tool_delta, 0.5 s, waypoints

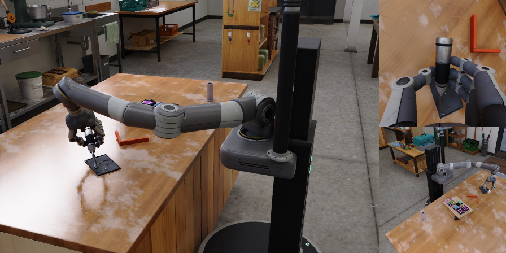R -426 674 1445, 9 91 41, 94 -21 26, 28, tips 0 -27 176, 30 24 178, 0 24 177, -30 24 177. Base. Camera 751, -1 39 92, 100 2 0

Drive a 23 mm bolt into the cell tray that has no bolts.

R497485465500514503485t500526490i500486495m500484494r500485495 B500500500
